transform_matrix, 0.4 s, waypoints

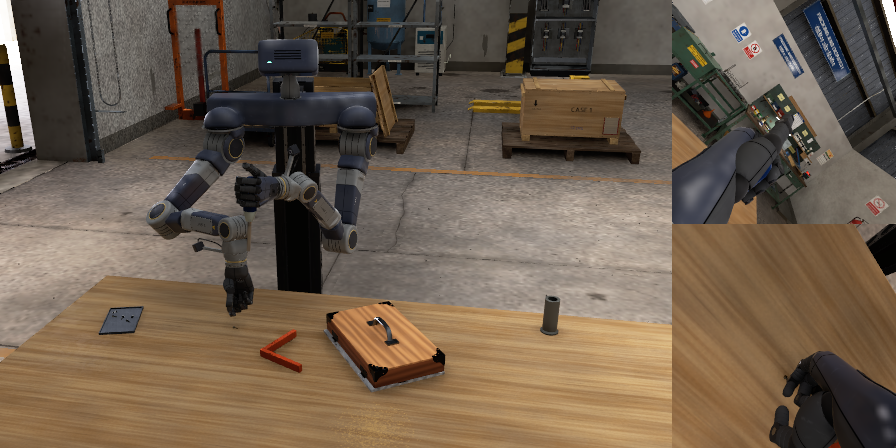R 530 -141 53, 75 2 -66, -66 1 -75, 4, tips 18 33 106, 18 61 108, 6 43 74, -10 40 66, -21 39 60. L 547 -125 440, 17 -97 17, -97 -19 -12, 0, tips 64 -96 79, 21 -40 76, 5 -38 76, -11 -35 74, -29 -46 76. Base. Camera 2188 179 946, -93 -2 -35, -2 100 -1
right matrix: 0.006 -0.661 0.750 0.530 -1.000 0.013 0.019 -0.141 -0.022 -0.750 -0.661 0.053; gripper: 0.004; thumb: 0.018 0.033 0.106; index: 0.018 0.061 0.108; middle: 0.006 0.043 0.074; ring: -0.010 0.040 0.066; little: -0.021 0.039 0.060
left matrix: -0.151 -0.975 0.166 0.547 0.143 -0.187 -0.972 -0.125 0.978 -0.123 0.168 0.440; gripper: 0.000; thumb: 0.064 -0.096 0.079; index: 0.021 -0.040 0.076; middle: 0.005 -0.038 0.076; ring: -0.011 -0.035 0.074; little: -0.029 -0.046 0.076
base: 0.000 0.000 0.000

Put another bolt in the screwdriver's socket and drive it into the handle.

right matrix: -0.204 -0.783 0.588 0.523 -0.975 0.217 -0.050 -0.138 -0.088 -0.583 -0.808 0.045; little: -0.021 0.039 0.059
left matrix: -0.147 -0.975 0.166 0.551 0.141 -0.187 -0.972 -0.128 0.979 -0.119 0.165 0.453; index: 0.021 -0.042 0.072; middle: 0.005 -0.040 0.069; ring: -0.011 -0.037 0.067; little: -0.029 -0.046 0.074
